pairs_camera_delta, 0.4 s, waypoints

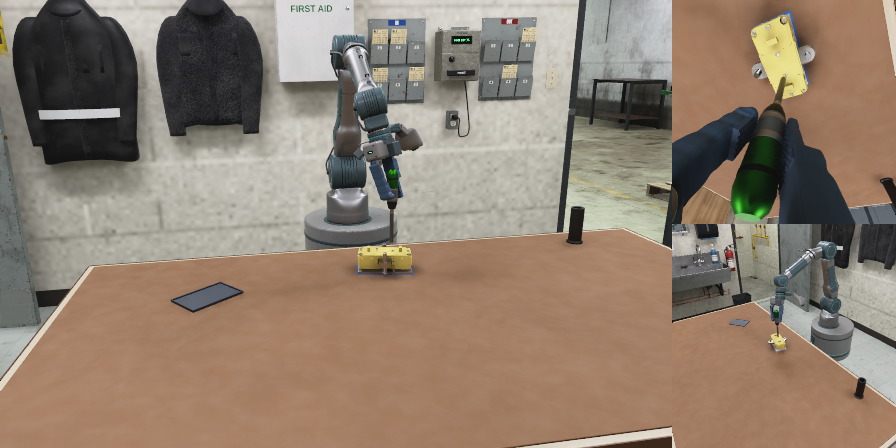R 160 -79 1459, 27 96 8, 64 -24 73, 29. Base. Camera 550, -2 -96 -28

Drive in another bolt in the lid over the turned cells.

position x=-35 y=-11 z=+0 rotation rx=-0.2 ry=+2.4 rz=+1.2 grip=-29
